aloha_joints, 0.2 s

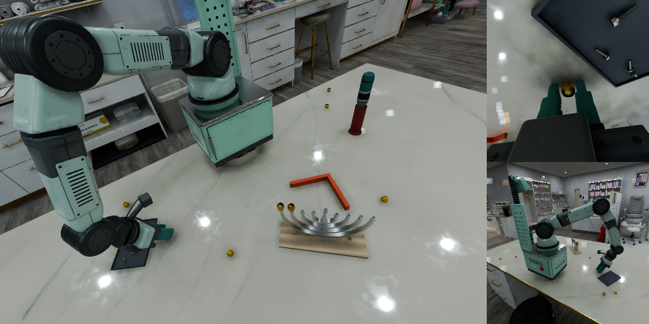R joints 58 65 -1 95 1 51 -1, 195 -354 779, -27 44 -85, -85 -52 0, 23. Camera 637 -253 1330, -67 29 -68, 51 84 -15
[1.021, 1.131, -0.012, 1.659, 0.012, 0.895, -0.012, 0.24]

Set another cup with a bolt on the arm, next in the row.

[1.021, 1.131, -0.012, 1.659, 0.012, 0.895, -0.012, 0.16]
